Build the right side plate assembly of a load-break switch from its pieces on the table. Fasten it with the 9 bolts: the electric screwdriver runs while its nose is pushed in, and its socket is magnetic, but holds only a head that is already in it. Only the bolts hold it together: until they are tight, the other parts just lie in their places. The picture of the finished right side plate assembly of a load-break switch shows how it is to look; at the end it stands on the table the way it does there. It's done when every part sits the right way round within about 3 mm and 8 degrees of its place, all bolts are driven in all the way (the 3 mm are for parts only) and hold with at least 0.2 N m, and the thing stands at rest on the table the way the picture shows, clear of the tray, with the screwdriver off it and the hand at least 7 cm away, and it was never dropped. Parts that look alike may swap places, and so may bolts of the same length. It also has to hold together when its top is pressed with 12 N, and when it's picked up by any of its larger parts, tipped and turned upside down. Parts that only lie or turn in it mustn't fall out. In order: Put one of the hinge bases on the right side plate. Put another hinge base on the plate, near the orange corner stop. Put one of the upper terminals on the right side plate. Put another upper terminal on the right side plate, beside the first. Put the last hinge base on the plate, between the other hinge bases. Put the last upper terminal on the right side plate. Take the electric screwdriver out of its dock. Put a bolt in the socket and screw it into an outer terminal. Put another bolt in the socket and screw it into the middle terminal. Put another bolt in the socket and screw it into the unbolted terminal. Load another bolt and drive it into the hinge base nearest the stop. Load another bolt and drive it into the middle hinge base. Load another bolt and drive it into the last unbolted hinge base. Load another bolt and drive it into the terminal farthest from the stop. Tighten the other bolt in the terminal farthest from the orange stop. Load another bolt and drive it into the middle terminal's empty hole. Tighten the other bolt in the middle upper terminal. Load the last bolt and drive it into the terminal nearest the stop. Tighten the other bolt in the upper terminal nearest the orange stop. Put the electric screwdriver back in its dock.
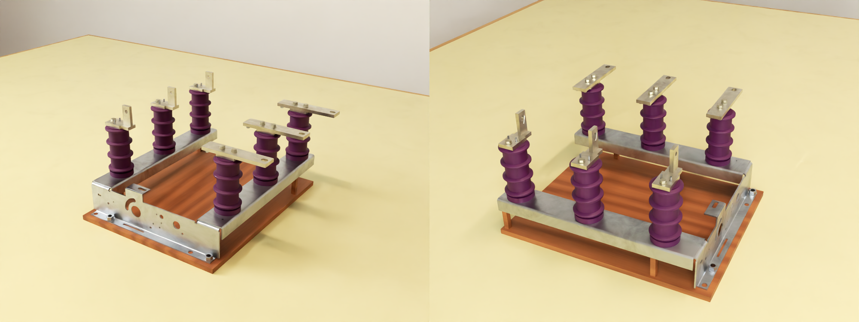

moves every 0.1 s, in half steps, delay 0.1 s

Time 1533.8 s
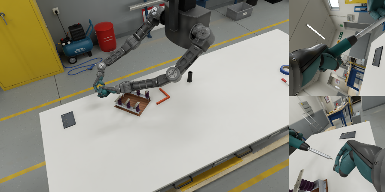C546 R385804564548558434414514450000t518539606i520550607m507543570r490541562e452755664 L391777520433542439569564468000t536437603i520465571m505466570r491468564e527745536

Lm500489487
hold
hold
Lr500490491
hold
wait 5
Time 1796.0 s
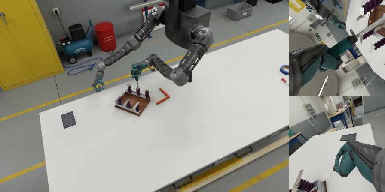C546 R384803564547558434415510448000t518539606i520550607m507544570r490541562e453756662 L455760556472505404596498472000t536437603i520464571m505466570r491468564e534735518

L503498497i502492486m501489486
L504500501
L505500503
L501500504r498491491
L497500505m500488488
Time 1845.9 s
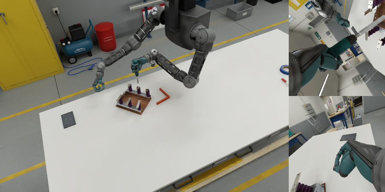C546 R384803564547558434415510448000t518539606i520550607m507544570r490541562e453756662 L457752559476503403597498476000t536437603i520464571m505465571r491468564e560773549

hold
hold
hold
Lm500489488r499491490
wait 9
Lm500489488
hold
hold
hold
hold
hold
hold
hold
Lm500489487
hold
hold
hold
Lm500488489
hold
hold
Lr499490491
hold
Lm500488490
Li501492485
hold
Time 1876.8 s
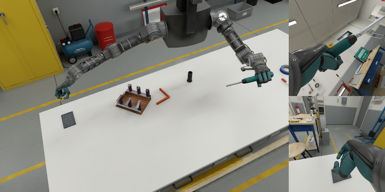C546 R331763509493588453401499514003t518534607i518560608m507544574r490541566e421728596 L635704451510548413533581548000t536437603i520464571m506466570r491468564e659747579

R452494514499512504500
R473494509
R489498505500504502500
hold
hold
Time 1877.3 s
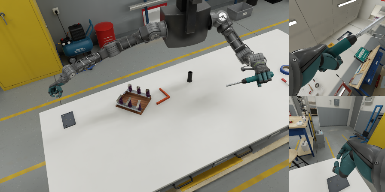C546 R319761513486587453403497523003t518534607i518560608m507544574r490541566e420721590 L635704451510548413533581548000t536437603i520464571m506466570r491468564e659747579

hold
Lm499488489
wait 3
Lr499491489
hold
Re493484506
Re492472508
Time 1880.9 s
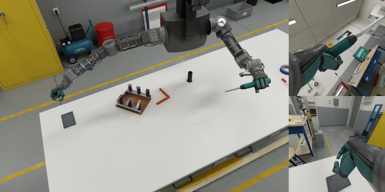C546 R319773513485587453403496524003t518534607i518560608m507544574r490541566e417721592 L635716451510548413533581548000t536437603i520464571m505466570r491468564e659759579

R501568498e498570500 L500566500e503574495
R500572500e497572503 L500570500e506580492
R500574500e495574503 L500572500r500491488e512586489
R500576498e491578506 L500574500e515594486
R500574498e490578509 L502572500e518600479
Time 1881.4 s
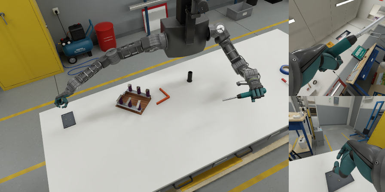C546 R319792513485587453403496524003t518534607i518560608m507544574r490541566e418740591 L635735451509548413533581548000t536437603i520464571m505466570r491468564e657775581

R498572499e486578512 L500570500e523604476
R498570499e482576513 L500568498m500488489e526606471
R497568497e479574515 L500564498e529610468
R497562497e478572518 L500560500e533612465
R497556497e474568521 L500552500e536610462
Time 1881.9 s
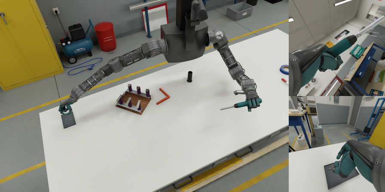C546 R320812513485587453403496523003t518534607i518560608m507544574r490541566e420758589 L635755451510548413533581548000t536437603i520464571m505466570r491468564e655791584

R497550497e472562521 L500546500e537606460
R497542497e470554522 L500540500e539600457
R497532497e470546522 L500532500r499491488e539592457
R497524497e472538521 L500522498e537582458
R497516495501500498500e474526519 L500512498e536570460
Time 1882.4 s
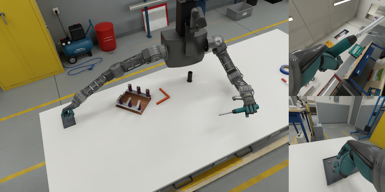C546 R320825513485587453403496524003t518534607i518560608m507544574r490541566e420771589 L635768451510548413533581548000t536437603i520464571m505466570r491468564e655804584

Re477514516 Le532554463
Re481508515 Lm501488489r499491488e528542471
Re486504512 L500496500e523532476
Re488502509 Le522526480
Le518524483
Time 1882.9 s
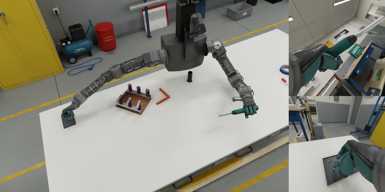C546 R319826513485587453403496524003t518534607i518560608m507544574r490541566e418774591 L635769451510547413533582548000t536437603i520464571m506466570r491468564e657810581

Re495502503
Lm500488489
hold
Lr499491489
Lm499488489
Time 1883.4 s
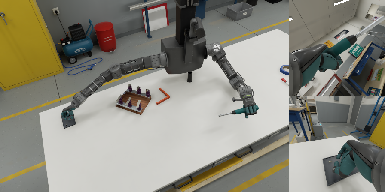C546 R319826513486587453403497524003t518534607i518560608m507544574r490541566e417774592 L635769451510548413533581548000t536437603i520464570m506466570r491468563e659813579

hold
hold
R500500500
hold
hold
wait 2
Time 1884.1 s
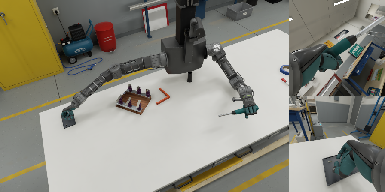C546 R319826513486587453403497524003t518534607i518560608m507544574r490541566e417774592 L635769451510548413533581548000t536437603i520464571m505466570r491468564e659813579

hold
hold
Lm500488489
hold
hold
hold
hold
hold
hold
hold
hold
hold
hold
hold
Lm501488489
Lr500491490
hold
hold
hold
Lm500488489
Lr499491489
Lm499488489
hold
hold
Li502492486
hold
hold
hold
hold
hold
hold
Li501491487
hold
hold
hold
hold
hold
hold
Lm500488489
hold
hold
Lr499491489
hold
hold
hold
hold
hold
hold
hold
hold
hold
hold
Lm501488489
hold
hold
hold
hold
Lm500488489
hold
hold
Lm499488489
hold
hold
hold
hold
hold
hold
hold
hold
hold
hold
hold
Lm500488489
hold
hold
hold
hold
hold
hold
hold
Lm501488489
hold
hold
hold
hold
hold
Lm500488489
hold
hold
Lm499488489
hold
hold
hold
hold
hold
hold
hold
hold
hold
hold
hold
hold
hold
Lm500488489
hold
hold
hold
hold
hold
Li502491487m501488489
hold
hold
hold
hold
hold
Lm499489489
Li501491487
hold
hold
hold
hold
Lr500491489
hold
hold
hold
hold
hold
Lr499491489
hold
hold
hold
hold
Lm501488489
hold
hold
hold
hold
hold
Lm499488489
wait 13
Re502510500 Lm500488489
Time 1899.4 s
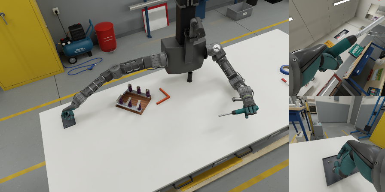C546 R319826513486587453403497524003t518534607i518560608m507544574r490541566e417775592 L635769451510548413533581548000t536437603i520464570m505466570r491468564e659813579

Re502518500
Re502522500
Re504524499
Re505522497
Re505522497
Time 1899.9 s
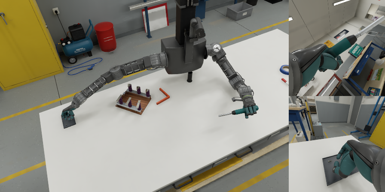C546 R319826513486587454403497524003t518534607i518560608m507544574r490541566e417779592 L635769451510548413533581548000t536437603i520464570m505466570r491468564e659813579

Re505524497
Re507526494
Re508524492 Lr499491489
Re508524490
Re508524490
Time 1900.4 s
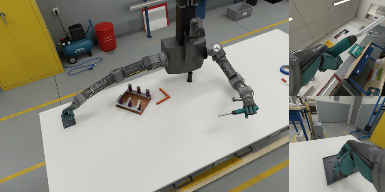C546 R319827513486587454403497523003t518534607i518560608m507544574r490541566e419785590 L635769451510548413533581548000t536437603i520464570m505466570r491468564e659813579

Re509524487 Lm501488489
Re511522485
Re511522485
R499502496
R496508493503498503500
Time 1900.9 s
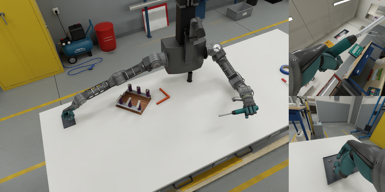C546 R320827513486587453403497523003t518534607i518560608m507544574r490541566e422792587 L635769451510548413533581548000t536437603i520464570m506466570r491468564e659813579

R492510485503494505500
R488518478505492505500 Lm500489489
R488522476505492505500
R488522478505494505500
R492520485503496505500 Lm499488489
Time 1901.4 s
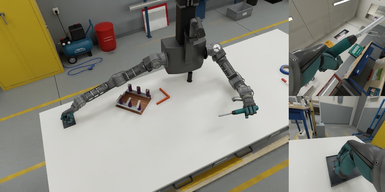C546 R317831508485589456402493518003t518534607i518560608m507544574r490541566e422788580 L635769451510548413533581548000t536437603i520464570m506466570r491468564e659813579

R496512493
R500510498
Rt499499500
hold
hold
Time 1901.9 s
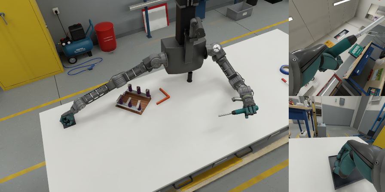C546 R316833506484589457402490516002t518535606i518560608m507544574r490541566e424786575 L635769451510548413533581548000t536437603i520464570m505466570r491468564e659813579

hold
Rt498498502
hold
Li502491487
hold
Rt498498502
hold
Lm500488489
Rt498498502
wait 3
Li501491487
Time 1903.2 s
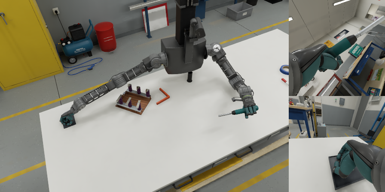C546 R316833506484589457402490516003t518534606i518560608m507544574r490541566e424786575 L635769451510548413533581548000t536437603i520464570m505466570r491468564e659813579

Rt499503501i500495500
Rt500504500i501495500
Ri501495500
Ri501495499 Lm501488489
Rt499501501i500499500
Rt499498500i500498499r500500499
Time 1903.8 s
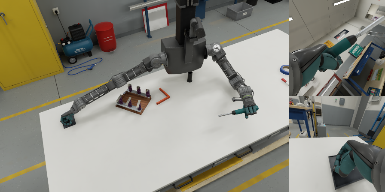C546 R316833506484589457402490516000t518538606i519554608m507544574r490541566e424786575 L635769451510548413533581548000t536437603i520464570m506466570r491468564e659813579

Rt499500499i500497498m500500497r500500497
Rt500500499
R502508501t500502499i501496498m500500497r500500497
Rt500502500m500500497r500500497 Lm500488489
Rm500500497r500500497
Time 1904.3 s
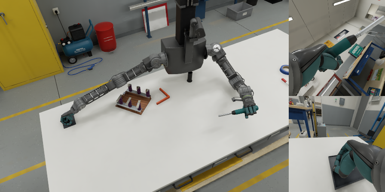C546 R316834506484589457402490516000t518537605i519554608m507544570r490541563e424786575 L635769451510548413533581548000t536437603i520464570m506466570r491468564e659813579

Rm500500497
R504510501r500501498 Lm499488489
hold
hold
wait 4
Re509512485
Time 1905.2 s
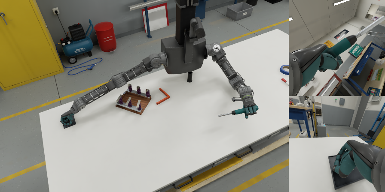C546 R316834506484589457402490516000t519537605i519554608m507544567r490542559e423786575 L635769451510548413533581548000t536437603i520464570m505466570r491468564e659813579

hold
R504510499
R502510501502500500500
Lr500491489
R504508501
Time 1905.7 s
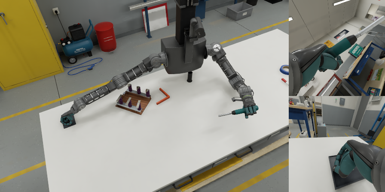C546 R316834506484589457402490515000t518537605i519554608m507544567r490542559e425787573 L635769451510548413533581548000t536437603i520464570m505466570r491468564e659812579

R504506501
R504504501
R504500501 Lm500489489
R502494500 Lr499491489
R500486500
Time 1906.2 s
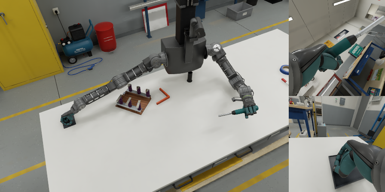C546 R317833506485589458402490515000t518537606i519554608m507544567r490542559e425787574 L635769451510548413533581548000t536437603i520464570m505466570r491468564e659812579

R500478500
R500476500
R500480500 Li502491487
R500484498
Rt500503498 Lm501488489
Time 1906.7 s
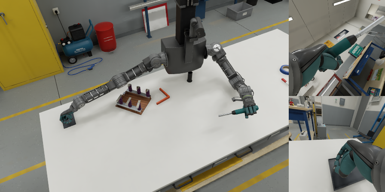C546 R316829506484589457402490516000t518537606i519553608m507544567r490542559e424787575 L635769451510548413533581548000t536437603i520464570m505466570r491468564e659812579

R500496500
hold
R502500500
hold
Li501491487
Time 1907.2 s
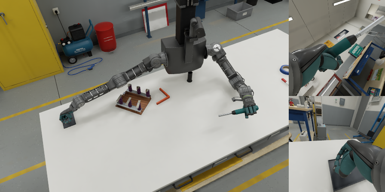C546 R316827506485589457402490516000t518537606i519553608m507544567r490542559e424787575 L635769451510548413533581548000t536437603i520464570m506466570r491468564e659812579

Lm499489489
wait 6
Ri500497499
hold
hold
hold
